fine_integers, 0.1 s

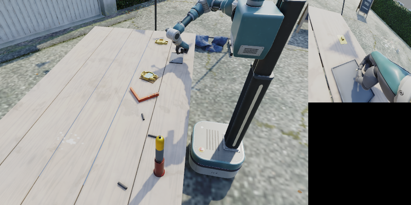R 375 -331 786, 9 -11 -99, -78 -62 0, 0, tips 17 38 107, 19 51 108, 6 43 70, -10 41 63, -21 39 57. Base. Camera 310 1013 1538, 14 -71 -69, -98 -19 -1
37460,-33107,78601,27661,-13329,1997,0,1740,3830,10667,1909,5109,10838,607,4297,7050,-960,4051,6281,-2087,3931,5685,0,0,0

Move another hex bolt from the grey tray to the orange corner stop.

37540,-32691,78737,27540,-13568,1967,0,1773,3962,10630,1907,4875,10698,591,4312,7106,-967,4059,6310,-2055,3932,5674,1,-9,0
